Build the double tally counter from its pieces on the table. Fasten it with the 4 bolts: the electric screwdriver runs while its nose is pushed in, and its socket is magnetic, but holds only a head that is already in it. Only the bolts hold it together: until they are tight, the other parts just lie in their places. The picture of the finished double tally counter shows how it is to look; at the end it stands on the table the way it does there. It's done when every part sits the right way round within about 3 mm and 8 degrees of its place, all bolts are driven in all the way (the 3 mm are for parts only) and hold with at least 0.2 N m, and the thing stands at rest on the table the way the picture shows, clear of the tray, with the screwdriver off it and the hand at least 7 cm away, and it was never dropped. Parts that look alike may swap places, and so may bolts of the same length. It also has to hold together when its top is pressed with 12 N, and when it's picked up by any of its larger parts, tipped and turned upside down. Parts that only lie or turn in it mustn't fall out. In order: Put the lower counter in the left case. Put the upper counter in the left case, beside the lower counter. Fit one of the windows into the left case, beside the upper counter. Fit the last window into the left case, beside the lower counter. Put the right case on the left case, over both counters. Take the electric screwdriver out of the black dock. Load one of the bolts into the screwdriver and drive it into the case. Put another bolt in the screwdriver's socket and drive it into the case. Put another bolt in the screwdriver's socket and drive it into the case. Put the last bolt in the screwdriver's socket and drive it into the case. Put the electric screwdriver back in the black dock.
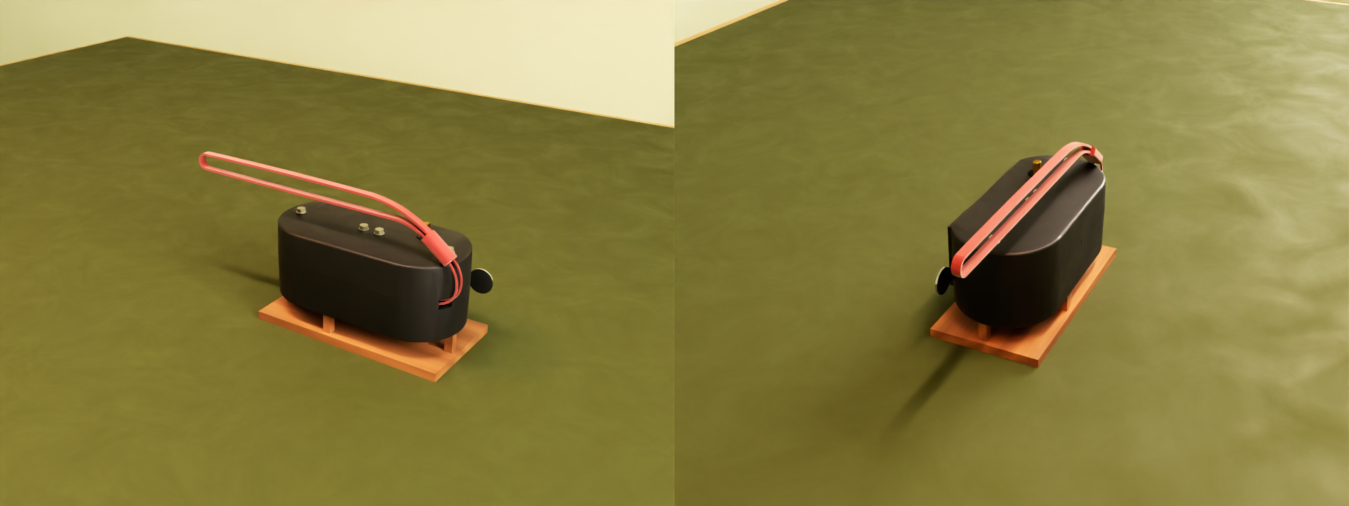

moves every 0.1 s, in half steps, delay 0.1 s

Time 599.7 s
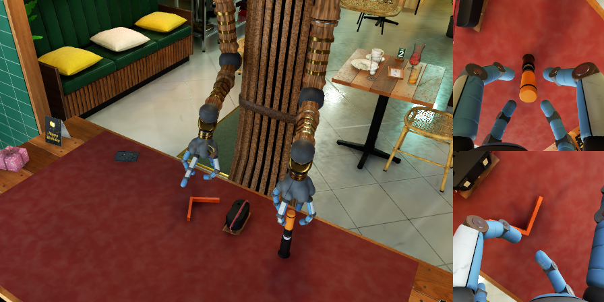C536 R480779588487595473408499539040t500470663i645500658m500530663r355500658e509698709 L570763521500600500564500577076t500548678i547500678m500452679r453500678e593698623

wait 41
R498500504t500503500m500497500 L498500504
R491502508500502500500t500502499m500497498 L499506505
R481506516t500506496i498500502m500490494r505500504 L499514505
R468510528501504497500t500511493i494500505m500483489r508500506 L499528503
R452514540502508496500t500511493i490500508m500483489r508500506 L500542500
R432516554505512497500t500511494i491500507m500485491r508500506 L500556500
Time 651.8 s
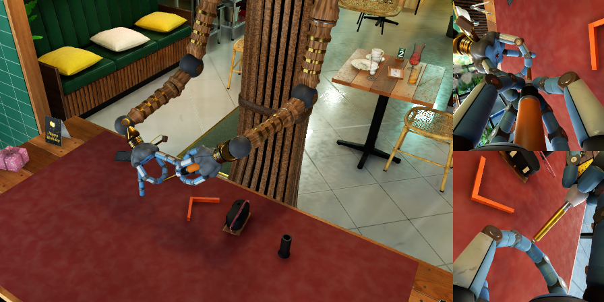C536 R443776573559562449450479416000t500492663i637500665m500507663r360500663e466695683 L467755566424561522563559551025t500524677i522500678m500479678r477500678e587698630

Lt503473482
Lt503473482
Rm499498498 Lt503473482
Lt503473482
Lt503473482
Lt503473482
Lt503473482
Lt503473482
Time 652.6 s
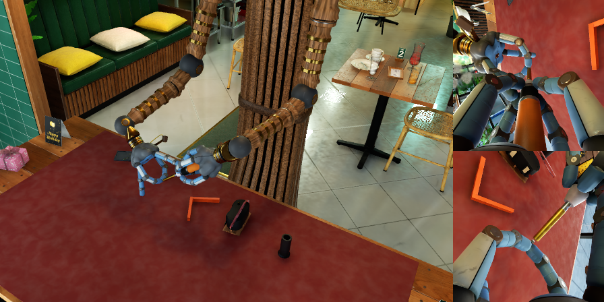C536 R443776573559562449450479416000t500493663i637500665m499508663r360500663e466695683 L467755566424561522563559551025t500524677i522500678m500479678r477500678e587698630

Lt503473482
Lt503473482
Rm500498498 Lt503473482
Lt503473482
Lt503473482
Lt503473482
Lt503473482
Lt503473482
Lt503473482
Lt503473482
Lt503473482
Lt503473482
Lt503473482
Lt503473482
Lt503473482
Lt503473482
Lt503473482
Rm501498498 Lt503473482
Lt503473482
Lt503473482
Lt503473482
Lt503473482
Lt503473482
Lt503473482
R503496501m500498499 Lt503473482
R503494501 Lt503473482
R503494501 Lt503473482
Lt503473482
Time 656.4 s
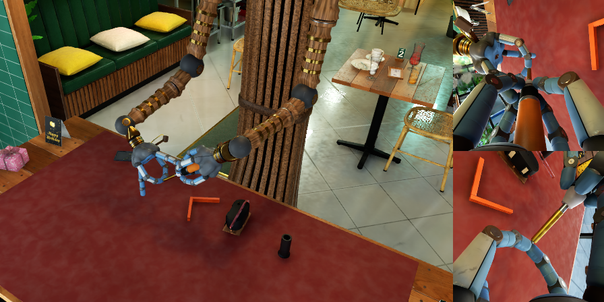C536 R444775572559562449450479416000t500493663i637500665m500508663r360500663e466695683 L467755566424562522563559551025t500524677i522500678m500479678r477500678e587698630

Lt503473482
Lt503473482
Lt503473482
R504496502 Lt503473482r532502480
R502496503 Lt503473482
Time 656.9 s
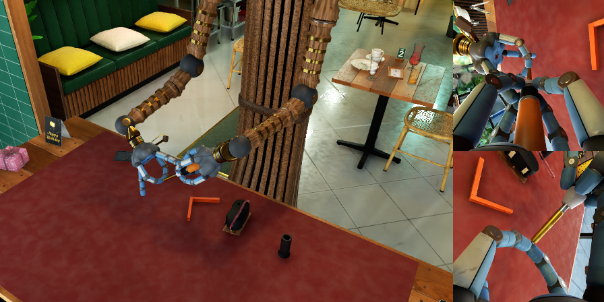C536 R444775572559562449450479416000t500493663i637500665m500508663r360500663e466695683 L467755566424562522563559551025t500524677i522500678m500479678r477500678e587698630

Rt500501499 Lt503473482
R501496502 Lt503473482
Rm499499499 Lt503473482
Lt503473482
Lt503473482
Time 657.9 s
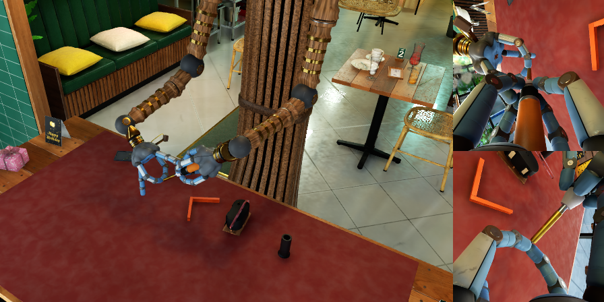C536 R444775573559562449450479416000t500493663i637500665m500508663r360500663e467695683 L467755566424562522563559551025t500524678i522500678m500479678r477500678e587698630

Lt503473482
Lt503473482
Lt503473482
Lt503473482
Lt503473482
Lt503473482r532501479
Lt503473482
Lt503473482
Lt503473482
Lt503473482
Lt503473482
Lt503473482
Lt503473482
Lt503473482
Rm501498499 Lt503473482
Lt503473482
Lt503473482
Lt503473482
Lt503473482
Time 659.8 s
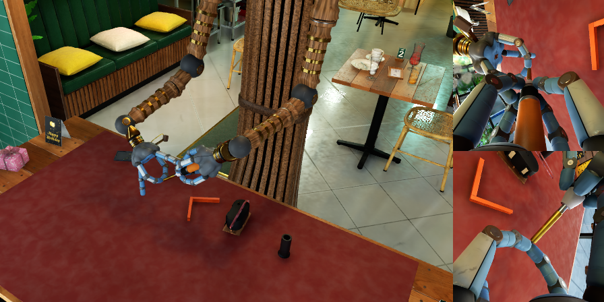C536 R444775573559562449450479416000t500493663i637500665m500508663r360500663e467695683 L467755566424562522563559551025t500524678i522500678m500479678r477500678e587698630

Lt503473482
Lt503473482
Lt503473482
Rm500498498 Lt503473482
Lt503473482
Lt503473482
Lt503473482
Lt503473482
R501500502 Lt503473482
R499502503 Lt503473482
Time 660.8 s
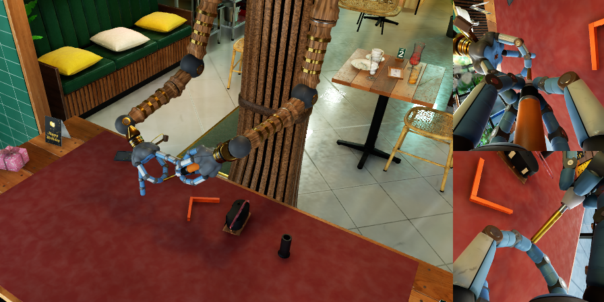C536 R444775573559562449450479416000t500493663i637500665m500508663r360500663e467695683 L467755566424562522563559551025t500524678i522500678m500479678r477500678e587698630

Lt503473482
R499500503m499498499 Lt503473482
R497500502 Lt503473482
Lt503473482
R501500502 Lt503473482m500541467
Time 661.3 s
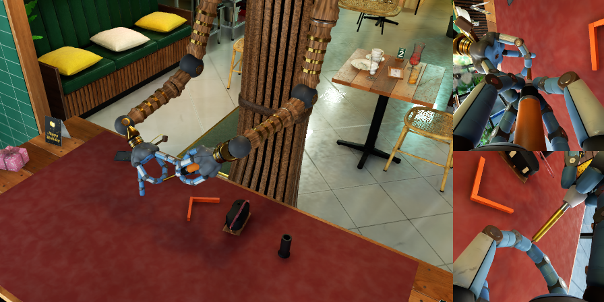C536 R443776573559562449450479416000t500493663i637500665m500508663r360500663e466694683 L467755566424562522563559551025t500524677i522500678m500479678r477500678e587698630

Lt503473482
Lt503473482
Lt503473482i471498483
Lt503473482
Lt503473482
Lt503473482
Lt503473482
Lt503473482
Lt503473482
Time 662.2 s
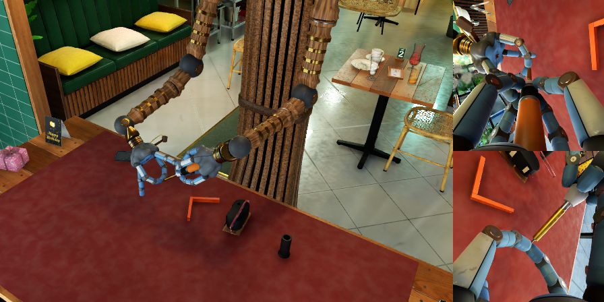C536 R443776573559562449450479416000t500493663i637500665m500508663r360500663e466694683 L467755566424562522563559551025t500524678i522500678m500479678r477500678e587698630

Lt503473482
Lt503473482
Lt503473482
Lt503473482
Lt503473482
Lt503473482
Lt503473482
Lt503473482
Lt503473482
Lt503473482
Lt503473482
Lt503473482m499541467
Lt503473482
Lt503473482
Lt503473482
Lt503473482
Lt503473482
Rm500499499 Lt503473482
Lt503473482
Lt503473482
Lt503473482
Lt503473482
Lt503473482
Lt503473482
Lt503473482
Lt503473482
Rt500500499m500499500 Lt503473482
Rt500499500m500501500 Lt503473482
Rt500498500m500502500 Lt503473482
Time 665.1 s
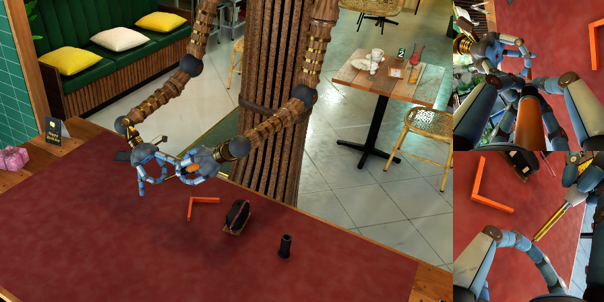C536 R443776573559562449450479416000t500492663i637500665m500508663r360500663e466694683 L467755566424562522563559551025t500524678i522500678m500479678r477500678e587698630

Rt500497500m500503500 Lt503473482
Rt500497500m500504500 Lt503473482i471499483m500541467
Rt500493500i503500498m500507500r498500499 Lt503473482
Ri506500495r496500497 Lt503473482
Ri506500495r496500496 Lt503473482
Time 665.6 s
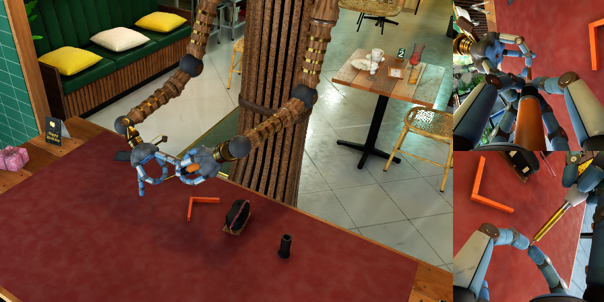C536 R443776573559562449450479416008t500486663i639500664m500514662r358500662e466694683 L467755566424562522563559551025t500524678i522500678m500479678r477500678e587698630

Ri505500495r497500497 Lt503473482
R500496500i504500497r497500497 Lt503473482
R494490501 Lt503473482
R483482503i502500499 Lt503473482
R468466505 Lt503473482
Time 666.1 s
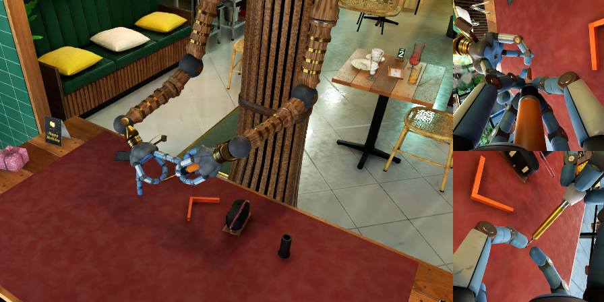C536 R442775573559562449450479416013t500484663i646500658m500517663r354500658e465694683 L467755566424561522563559551025t500524678i522500678m500479678r477500678e587698630

R455460515499498503500 Lt503473482
R447472536502494508500i501500499 Lt503473482
R446492558507490512500 L505498501499500498500t503473482
R452512575510488517500 L515496498499500494500t503473482
R458524586511486522500 L528494497496500489500t503473482
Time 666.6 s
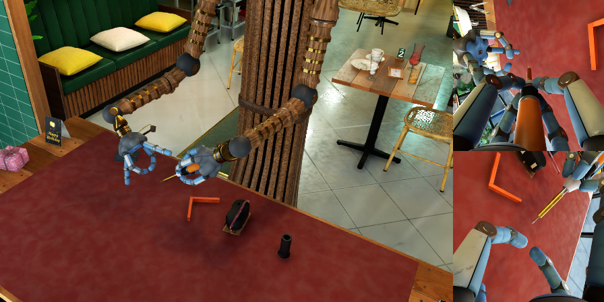C536 R428769583557568454455478413013t500484663i644500659m500517663r354500657e462694684 L467755566425562522563559551025t500524678i522500678m500479678r477500678e587699630

R462532588511486522500 L549494496492500479500t503473482
R463532587511486522500t500504500m500496500 L568494497490500468500t503473482
R464532589512486523500t500502499i501500499m500496498r501500501 L589492493489500458500t503473482
R465532590512486523500t500508494i498500501m500488491r506500505 L603492492486500453500t503473482
R465536590513486522500t500513490i495500505m500481484r508500506 L607490492485500451500t503473482
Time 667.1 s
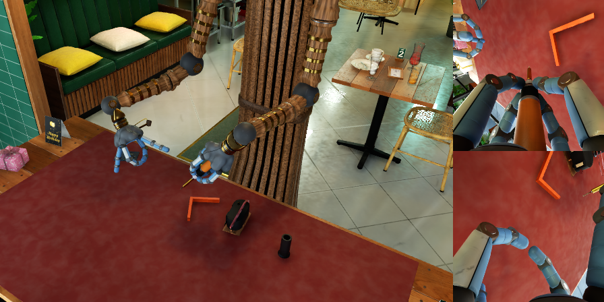C536 R416779607546582467471478407007t500486662i644500660m500513661r355500658e466696690 L485754564445582515577543546025t500524678i522500678m500479678r477500678e589699634

R461536591513486522500i492500506m500484488r508500506 L608490494486500450500t503473482
R462532593513486522500t500506496i493500505m500490494r508500506 L608492489486500450500t503473482
R461528595513486525500t500505498i492500506m500491495r508500505 L602498488486500450500t503473482
R459528595513486525500t500495505i511500491m500506506r492500494 L592506490489500455500t503473482
R459532592512486523500i511500491r490500493 L573514494490500464500t503473482
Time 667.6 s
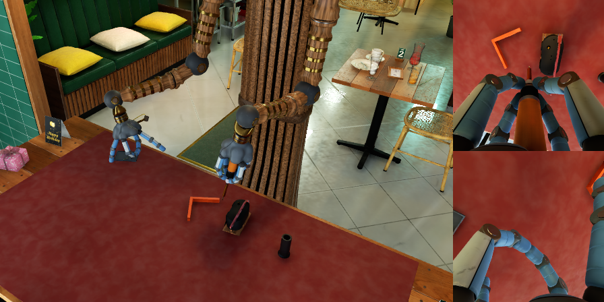C536 R405788633531593480487483402000t500492659i633500668m500506658r367500667e471697696 L515754561486599503590512543025t500524678i522500679m500480678r477500678e591699638

R462536593512486523500i509500493 L543528498494500478500t503473482
R466540595514486524500i505500496r495500496 L517534501t503473482i471498482
R461536591514486524500 L505528501t503473482
R459534587512486523500 L503516501t503473482
R464534584512486523500 L502508499499500498500t503473482
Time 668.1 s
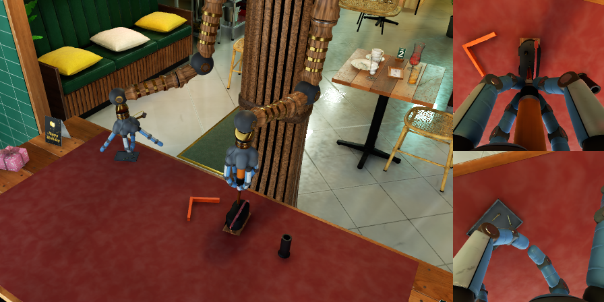C536 R392798658513599493503492400005t500487663i645500659m500512663r354500658e477699699 L523762560499600499591501542025t500524678i522500679m500479678r477500678e592700640

R473536576511488522500 L502504499t503473482
R484542551509492515500 L503502501t503473482
R496546528505496509500 L503500501t503473482
R500536512 L503500501t503473482
R502524503 L500500500t503473482
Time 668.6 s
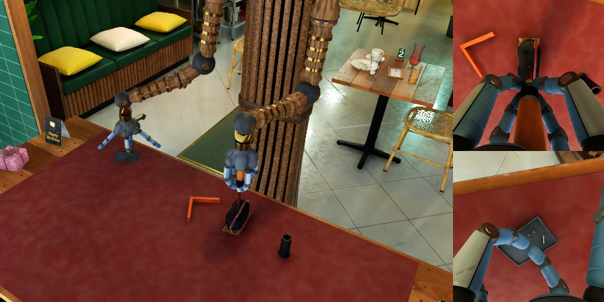C536 R386810673501600499511499401006t500487663i645500659m500512663r354500657e479699701 L523763560499600499591501542025t500524677i522500679m500479678r477500678e591700639

L501498502t503473482
Lt503473482
Lt503473482
Lt503473482
Lt503473482
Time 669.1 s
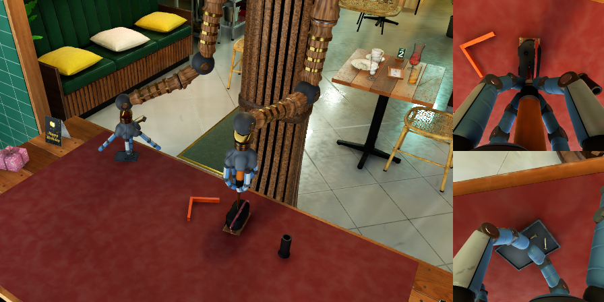C536 R386812673500600500511500401006t500487663i645500659m500512663r354500657e478699701 L522763560499600499591501542025t500524677i522500679m500479678r477500678e591700639

Lt503473482
Lt503473482
R503498501 Lt503473482
Lt503473482
Lt503473482
Lt503473482m499541468
Lt503473482
Lt503473482
Lt503473482
Lt503473482
Lt503473482
Lt503473482
Lt503473482
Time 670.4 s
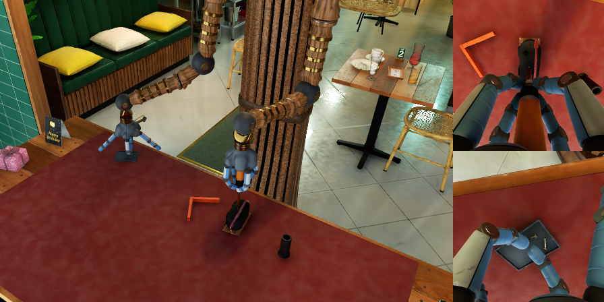C536 R386812673500600500511500401006t500487663i645500659m500512663r354500657e478699700 L522763560499600499591501542025t500524677i522500679m500479678r477500678e591700639

Lt503473482
Lt503473482
Lt503473482
Lt503473482
Lt503473482
Lt503473482
Lt503473482
Lt503473482
Lt503473482
Lt503473482
Lt503473482
Lt503473482
Lt503473482
Lt503473482
Lt503473482
Lt503473482
Lt503473482
Lt503473482
Lt503473482
Lt503473482
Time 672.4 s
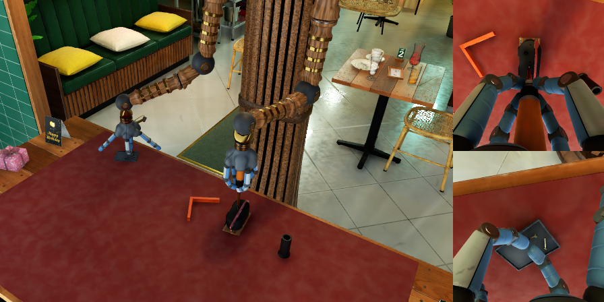C536 R386812673500600500511500401006t500487663i645500659m500512663r354500657e478699700 L522763560499600499591501542025t500524677i522500679m500479678r477500678e591700639

Lt503473482
Lt503473482
Lt503473482
Lt503473482
Lt503473482
Lt503473482r531502480
Lt503473482
Lt503473482
Lt503473482
Lt503473482
Lt503473482
Lt503473482
Lt503473482
Lt503473482
Lt503473482
Lt503473482
L503498501t503473482
